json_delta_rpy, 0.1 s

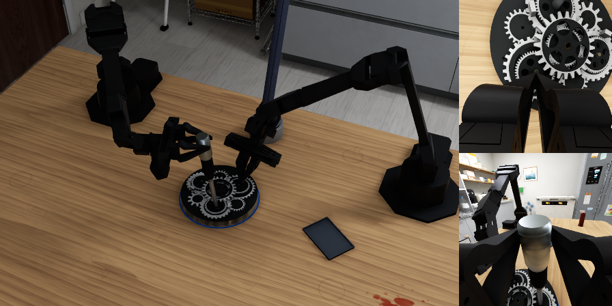R 347 -19 237, -31 95 1, 95 31 3, 34. L 244 29 43, 38 -16 -91, -4 -99 15, 0. Camera 1323 502 1231, -66 -31 -68, -41 91 -1

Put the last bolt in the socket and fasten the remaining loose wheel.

{"right": {"position": {"x": 0.1, "y": -0.3, "z": -0.1}, "rotation": {"roll": 0.0, "pitch": -0.2, "yaw": 3.1}, "grip": 0.36}}
